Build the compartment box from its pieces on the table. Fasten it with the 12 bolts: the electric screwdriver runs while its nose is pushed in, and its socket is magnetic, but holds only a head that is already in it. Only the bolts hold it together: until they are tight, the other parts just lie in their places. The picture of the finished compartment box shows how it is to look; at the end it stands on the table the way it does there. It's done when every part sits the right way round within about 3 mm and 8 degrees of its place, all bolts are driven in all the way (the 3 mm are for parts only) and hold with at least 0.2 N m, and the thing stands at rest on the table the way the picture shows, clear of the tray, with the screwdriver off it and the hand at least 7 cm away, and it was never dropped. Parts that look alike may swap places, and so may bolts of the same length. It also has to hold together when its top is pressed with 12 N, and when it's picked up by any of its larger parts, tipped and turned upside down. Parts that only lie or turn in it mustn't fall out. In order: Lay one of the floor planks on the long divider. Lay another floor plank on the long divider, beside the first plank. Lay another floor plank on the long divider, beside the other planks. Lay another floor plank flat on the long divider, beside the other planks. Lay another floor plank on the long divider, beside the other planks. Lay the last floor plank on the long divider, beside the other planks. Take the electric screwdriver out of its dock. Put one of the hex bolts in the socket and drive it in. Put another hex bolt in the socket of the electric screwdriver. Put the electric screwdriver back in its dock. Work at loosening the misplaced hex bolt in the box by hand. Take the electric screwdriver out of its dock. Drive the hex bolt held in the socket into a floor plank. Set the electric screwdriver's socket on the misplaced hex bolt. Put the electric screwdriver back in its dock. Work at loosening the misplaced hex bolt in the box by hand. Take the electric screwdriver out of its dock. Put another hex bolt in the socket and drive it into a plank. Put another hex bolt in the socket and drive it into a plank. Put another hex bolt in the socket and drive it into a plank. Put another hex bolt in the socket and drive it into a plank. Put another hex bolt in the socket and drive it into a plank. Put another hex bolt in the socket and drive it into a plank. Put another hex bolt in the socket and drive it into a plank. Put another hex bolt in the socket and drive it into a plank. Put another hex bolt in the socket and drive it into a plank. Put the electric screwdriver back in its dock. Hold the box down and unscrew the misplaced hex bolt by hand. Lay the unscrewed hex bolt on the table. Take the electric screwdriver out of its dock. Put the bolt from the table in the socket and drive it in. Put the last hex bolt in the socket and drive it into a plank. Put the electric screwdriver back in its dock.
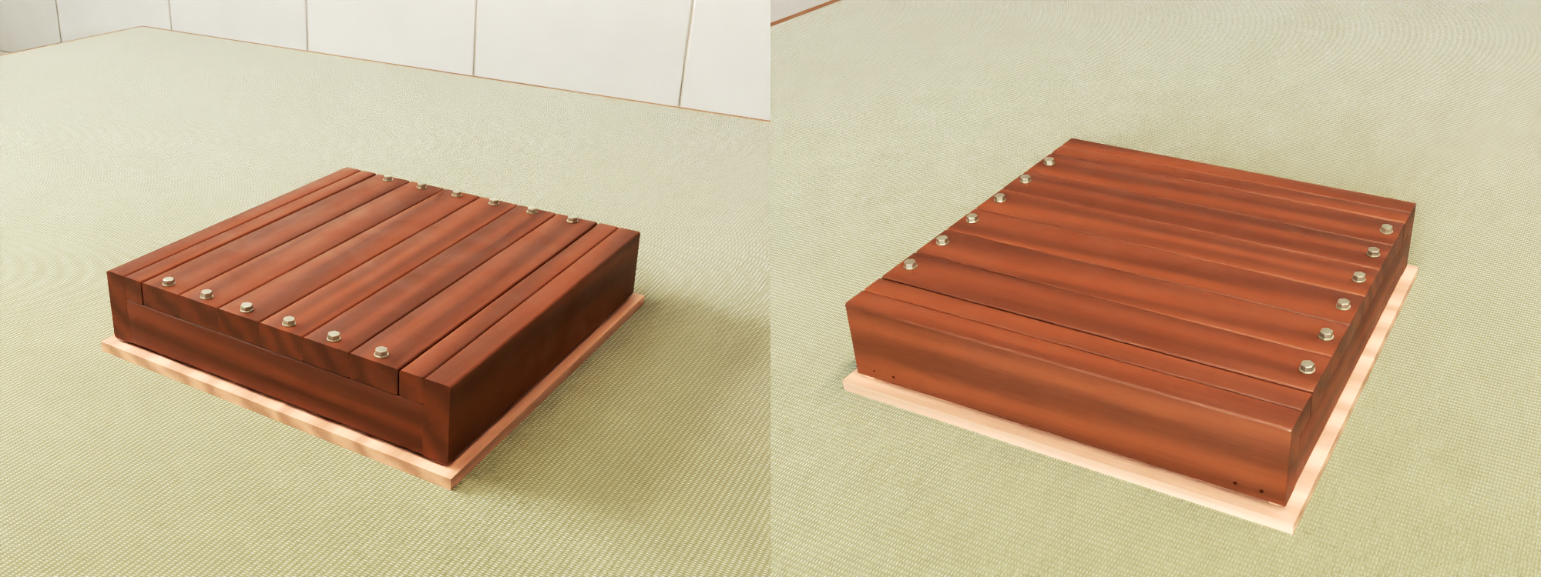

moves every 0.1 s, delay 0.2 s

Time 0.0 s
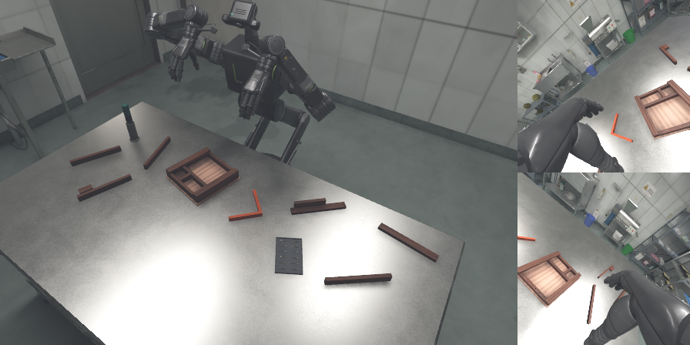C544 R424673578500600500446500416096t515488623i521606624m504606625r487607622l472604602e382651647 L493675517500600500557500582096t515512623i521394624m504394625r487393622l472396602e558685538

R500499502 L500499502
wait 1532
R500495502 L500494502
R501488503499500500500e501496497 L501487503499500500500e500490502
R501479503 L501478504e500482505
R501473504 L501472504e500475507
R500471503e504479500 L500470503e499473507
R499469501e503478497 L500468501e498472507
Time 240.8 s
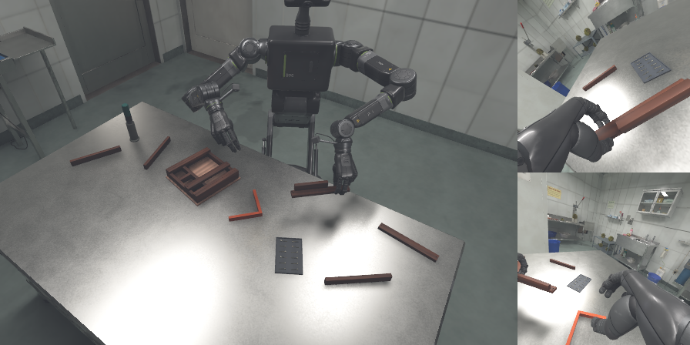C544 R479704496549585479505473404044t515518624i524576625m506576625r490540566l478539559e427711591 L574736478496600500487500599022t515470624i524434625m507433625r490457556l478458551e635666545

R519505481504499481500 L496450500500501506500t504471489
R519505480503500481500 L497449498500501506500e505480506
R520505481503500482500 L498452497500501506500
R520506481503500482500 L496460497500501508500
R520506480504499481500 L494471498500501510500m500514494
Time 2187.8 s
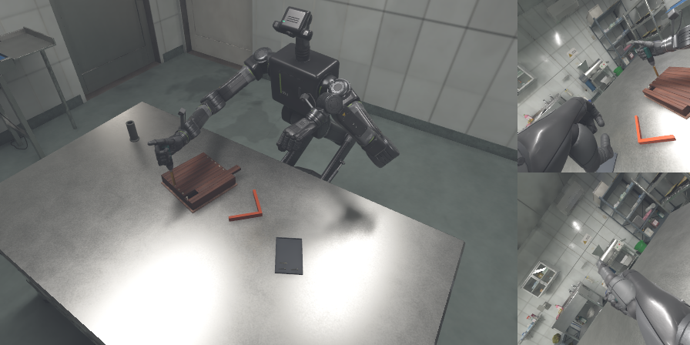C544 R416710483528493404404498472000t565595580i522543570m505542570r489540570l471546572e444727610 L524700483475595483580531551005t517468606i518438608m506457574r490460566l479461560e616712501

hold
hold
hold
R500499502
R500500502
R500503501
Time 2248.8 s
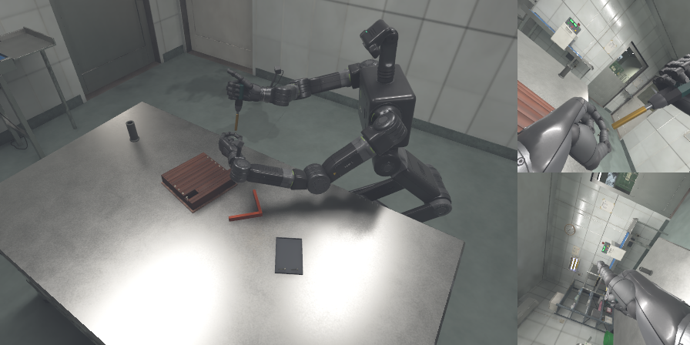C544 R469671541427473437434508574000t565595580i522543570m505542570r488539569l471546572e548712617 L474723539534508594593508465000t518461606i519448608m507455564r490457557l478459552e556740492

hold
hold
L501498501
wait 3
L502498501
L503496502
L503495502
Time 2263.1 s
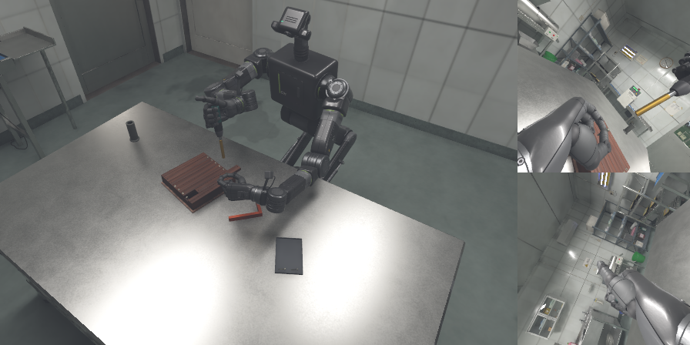C544 R462662481500473404400508498000t565595580i522543570m505542570r488539569l471546572e453704589 L468726481452508587588508548000t518461606i519448608m507455564r490457557l478459552e558740513

hold
hold
hold
hold
hold
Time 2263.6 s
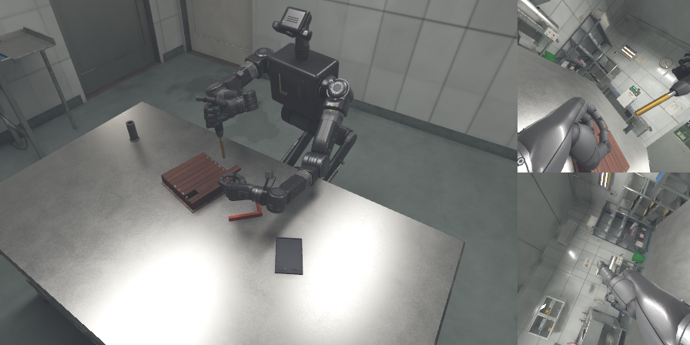C544 R462662481500473404400508498000t565595580i522543570m505542570r488539569l471546572e454704589 L468726480452508587588508547000t518461606i519448608m507455564r490457557l478459552e558739513

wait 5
L502499501499500499500
L506500497497498497500
L511501492495496494500
L516502486493495491500
L519502483491494489500
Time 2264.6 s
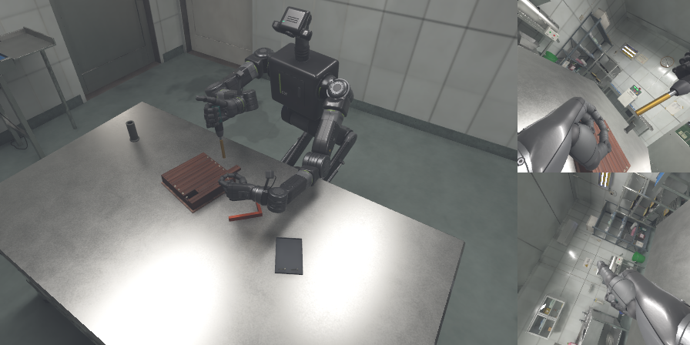C544 R462662481500473404400508498000t565595580i522543570m505542570r488539569l471546572e454704589 L469727480451510587587507548000t518461606i519448608m507455564r490457557l478459552e559740513

L522503481489493487500
L524505480489493486500
L525505479489493486500
L524504478488493486500
L524503478488492486500
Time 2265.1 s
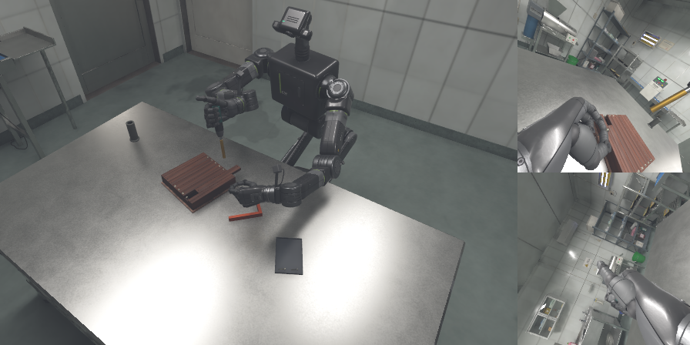C544 R463662481500473404400508498000t565595580i522543570m505542570r488539569l471546572e454704589 L480730470447534578582498557000t517461606i519448608m507455564r490457557l478459552e569737508

L523504479489492486500
L523504480489492486500
L522504480488493486500
L523505480488493485500
L523505480488492485500
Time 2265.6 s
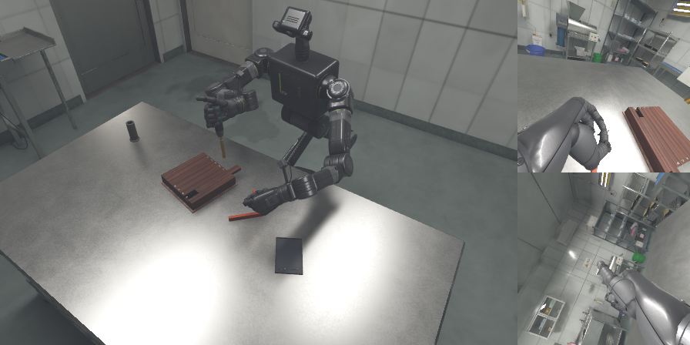C544 R463662481500473404400508498000t565595580i522543570m505542570r488539569l471546572e453704589 L492734457449561561572491569000t518461606i519448608m507455564r490457557l478459552e579732503

L522504479488492486500
L522504479489493486500
L522505479489493486500
L522506479488492486500
L522507479488492486500
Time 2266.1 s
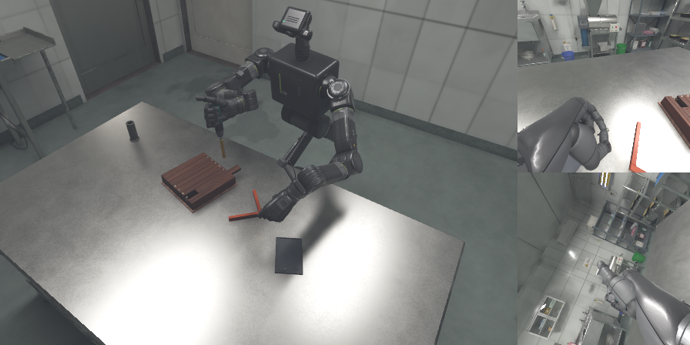C544 R463662481500473404400508498000t565595580i522543570m505542570r488539569l471546572e453704589 L505738445461583540559489580000t518461606i519448608m507455564r490457557l478459552e586727500

L523507480488492486500
L523507480488493486500
L522506480489493486500
L520507481490493486500
L517509483490493488500
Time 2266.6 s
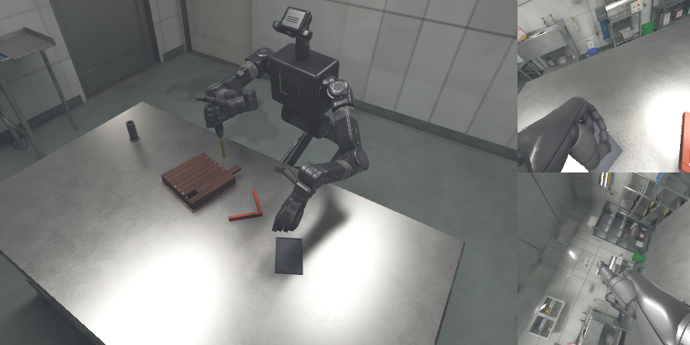C544 R463662481500473404400508498000t565595580i522543570m505542570r488539569l471546572e453704589 L518742433480596517545493589000t518461606i519448608m507455564r490457557l478459552e590723499

L514513487491494490500
L511517491494496493500
L507522495497498496500
L504524498498499498500
L502525500
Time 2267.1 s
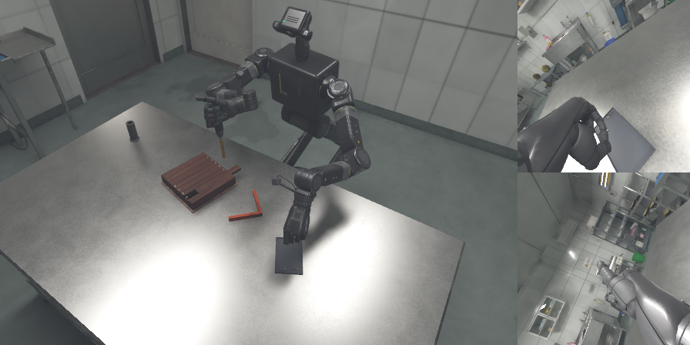C544 R462662481500473404400508498000t565595580i522543570m505542570r488539569l471546572e453704589 L527749424498600502535499594000t518461606i519448608m507455564r490457557l478459552e591723499

L500524501e501506503
L499521502
L500517502
L500514502
L500509501
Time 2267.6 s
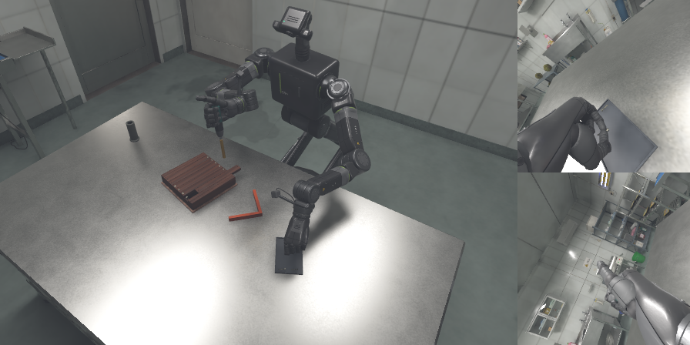C544 R463662481500473404400508498000t565595580i522543570m505542570r488539569l471546572e453704589 L528762423500600500534500594000t518461606i519448608m507455564r490457557l478459552e592727500

L500505501
L500503501
L500502501
L501501502
hold
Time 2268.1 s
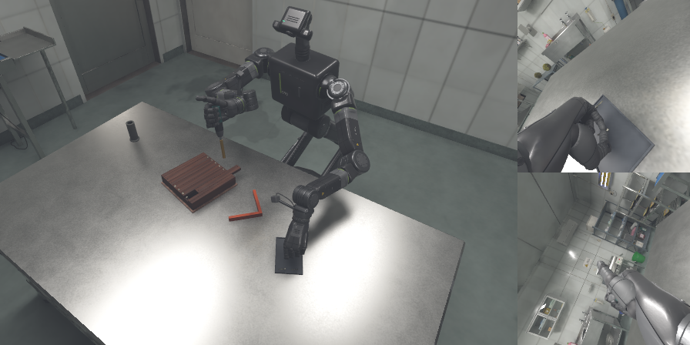C544 R462662481500473404400508498000t565595580i522543570m505542570r488539569l471546572e453704589 L528767423500600500534500594000t518461606i519448608m507455564r490457557l478459552e592729501

hold
L500498501
hold
hold
Lt500499500i500502499
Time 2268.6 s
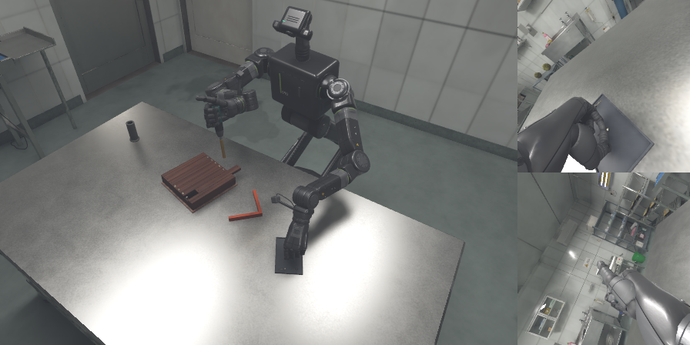C544 R463662481500473404400508498000t565595580i522543570m505542570r488539569l471546572e453704589 L528768423500600500534500594000t518461606i519448608m507455564r490457557l478459552e592729502

Lt500499500i500501500
Lt500501500i500499500
Lt500502500i500498500
Lt500503500i500497500
Lt500504500i499494500m500500502r500500502l500500502
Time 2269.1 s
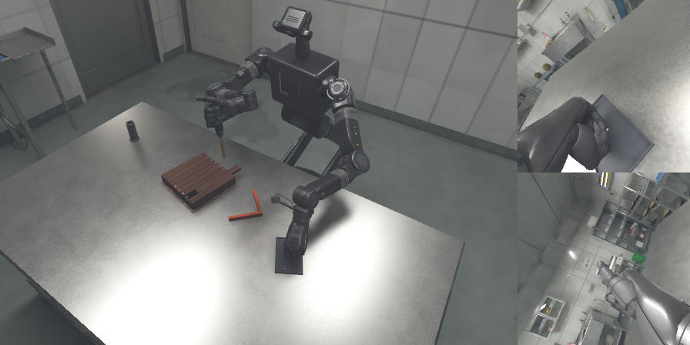C544 R463662481500473404400508498000t565595580i522543570m505542570r488539569l471546572e453704589 L528768423500600500534500594000t518461606i519448608m507455564r490457557l478459552e592729501

Lm500500506
Lr500503504l501502503
Lm499500504r500501504l500501503
Ll500500503
L500496501m500500502r500500503l500500503
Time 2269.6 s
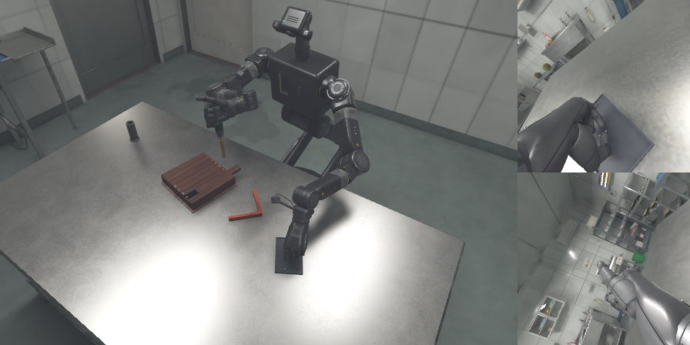C544 R463662481500473404400508498000t565595580i522543570m505542570r488539569l471546572e453704589 L528768423500600500534500594002t517465606i518441608m507456569r490458560l478459554e592729502

L501493501m500500502r500501503l501501503
L504485500m500500502
L509475498m500500502
L512469496m500500502
L513470496
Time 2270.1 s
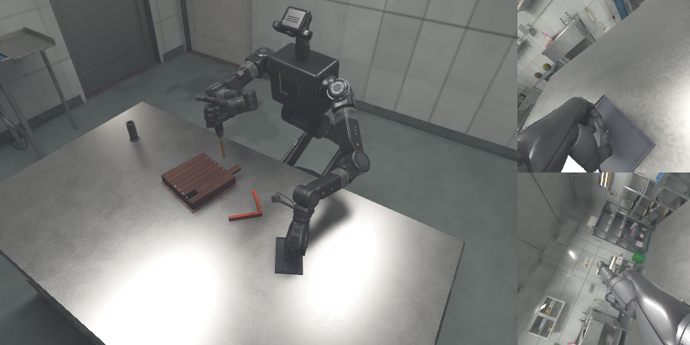C544 R462662481500473404400508498000t565595580i522543570m505542570r488539569l471546572e453704589 L528766423500600500534500594002t517466606i518441608m506456572r490460565l479461559e592728501

L511478497m500500501
L505488499
hold
hold
Lm500500501
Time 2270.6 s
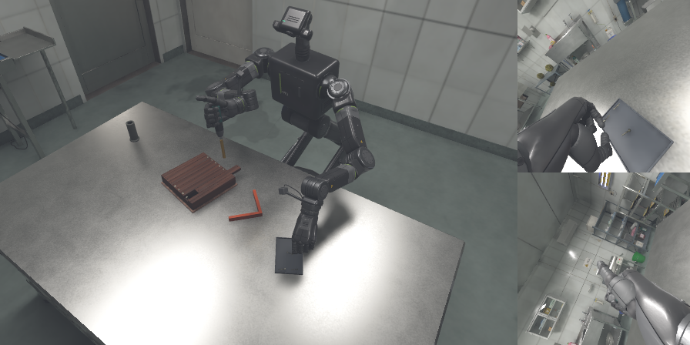C544 R463662481500473404400508498000t565595580i522543570m505542570r488539569l471546572e453704589 L534754420500600500534500594002t517466606i518441608m506456573r490460566l479461559e595724499

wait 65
L499499502t500499500i500501500
L495501504500501500500t501497499i501503499m500500498r500500499l500500499
L493506505t501496498i501504498m500500497r500500497l500500497
L494513504m500500497
L497516503500501500500t499501501i499498501m500500502r500500502l500500501
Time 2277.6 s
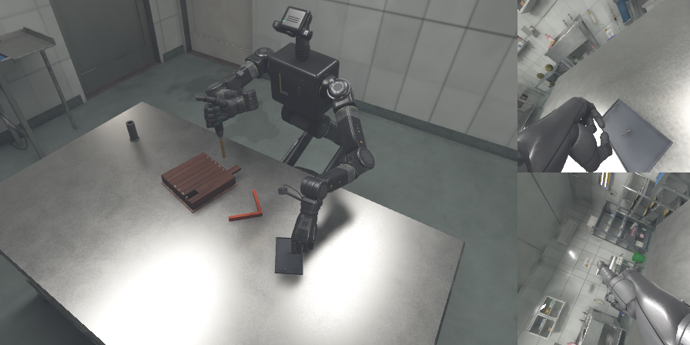C544 R463662481500473404400508498000t565595580i522543570m505542570r488539569l471546572e453704589 L533755421500600500534500594000t518465606i518442608m506456574r490460565l479461559e595724500

L499515502t499502502m500500502r500500502l500500502
L500510502m500500502r500500502
Ll500500501
hold
hold
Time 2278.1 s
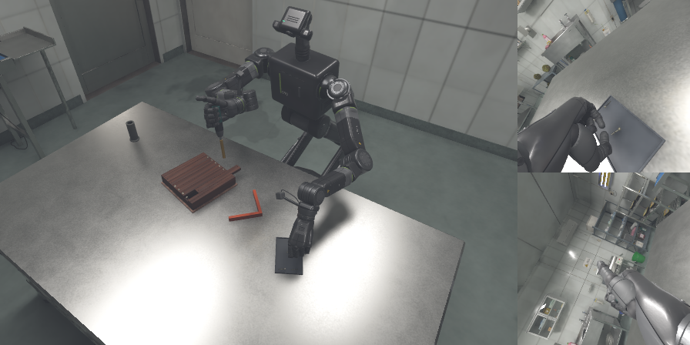C544 R463662481500473404400508498000t565595580i522543570m505542570r488539569l471546572e453704589 L531762422500600500535499593000t517464606i518442608m507456573r490460565l479461559e594727501

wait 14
L498500502
L493503504499502500500
L491506505
L494508504
L498508502
